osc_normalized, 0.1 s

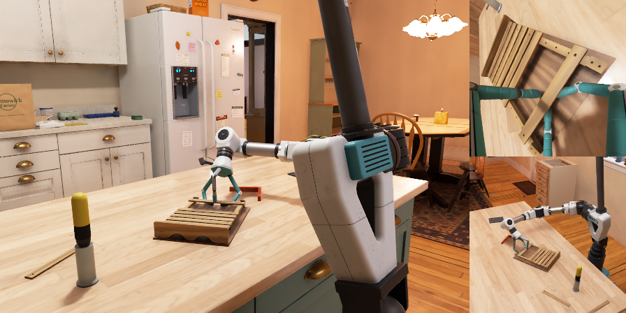R 658 -161 9, -33 55 -77, 40 -66 -64, 30, tips 0 -21 168, 18 11 168, -18 11 168. Base. Camera -248 645 446, 69 -69 -20, -71 -71 -1

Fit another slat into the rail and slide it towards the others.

[0.003, -0.002, 0.014, 0.000, 0.000, 0.000, 0.76, 0.000, 0.024, -0.012, -0.023, -0.008, -0.013, 0.022, -0.009, -0.013, 0.000, 0.000, 0.000]
